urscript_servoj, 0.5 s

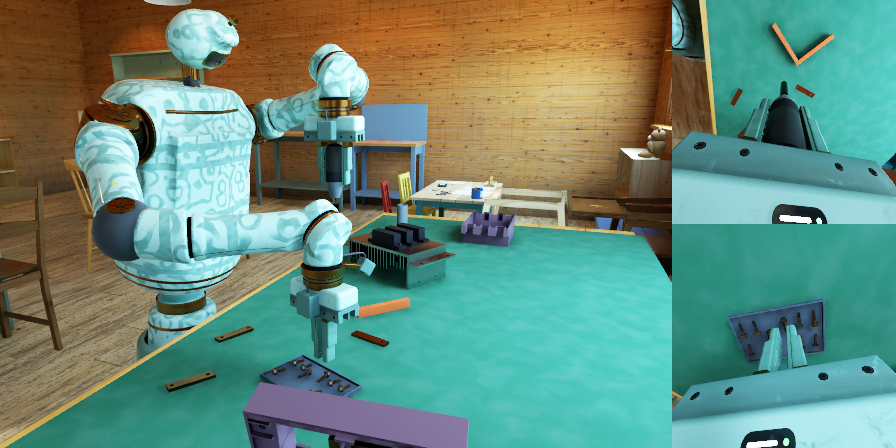R joints 69 41 -65 83 102 -109 1, 553 -274 52, 0 0 -100, 94 -33 0, 9. L joints 115 3 -88 80 144 -118 27, 472 -46 306, 0 0 -100, 100 0 0, 37. Torso joints 277. Base. Camera 880 -937 445, -40 88 -23, 91 41 -1
servoj([1.1975, 0.7097, -1.1417, 1.4406, 1.7721, -1.9064, 0.0208]) # right
rq_move(234) # right
servoj([2.0140, 0.0506, -1.5358, 1.3944, 2.5181, -2.0536, 0.4750]) # left
rq_move(169) # left
set_torso([0.277])
set_base([0.000, 0.000, 0.0000])

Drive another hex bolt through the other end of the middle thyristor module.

servoj([1.1961, 0.7097, -1.1413, 1.4400, 1.7709, -1.9051, 0.0196]) # right
rq_move(233) # right
servoj([2.0155, 0.0198, -1.5317, 1.3581, 2.5123, -2.0504, 0.4696]) # left
rq_move(192) # left
set_base([0.000, 0.000, 0.0001])
